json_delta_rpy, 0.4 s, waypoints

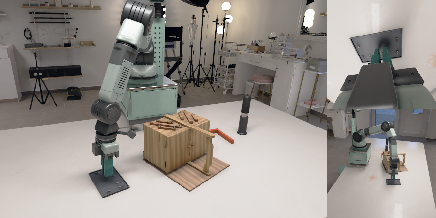R 409 -282 36, 1 -5 -100, -98 -20 0, 12. Camera 1160 -375 549, -87 35 -35, 37 93 2

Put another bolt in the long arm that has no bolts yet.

{"arm": {"position": {"x": -2.1, "y": 5.3, "z": -21.0}, "rotation": {"roll": 0.0, "pitch": -0.1, "yaw": 0.3}}}
